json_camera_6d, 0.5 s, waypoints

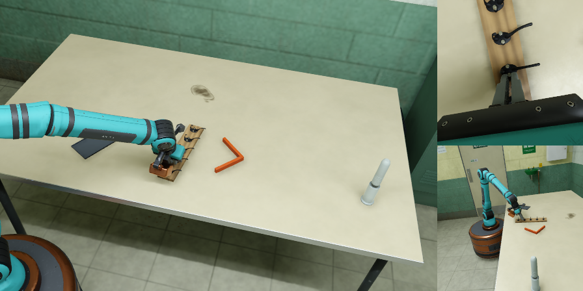R -172 57 1584, 7 42 90, 94 28 -20, 7. Base. Camera 1199, 5 -71 -71
{"arm": {"position": [-0.172, 0.057, 1.584], "rotation": [0.334, -0.864, 0.375, 0.940, 0.275, -0.203], "gripper": 0.007}, "base": [0.000, 0.000, 0.000]}

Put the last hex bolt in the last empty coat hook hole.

{"arm": {"position": [-0.172, 0.060, 1.586], "rotation": [0.334, -0.865, 0.375, 0.940, 0.275, -0.202], "gripper": 0.007}, "base": [0.000, 0.000, 0.000]}
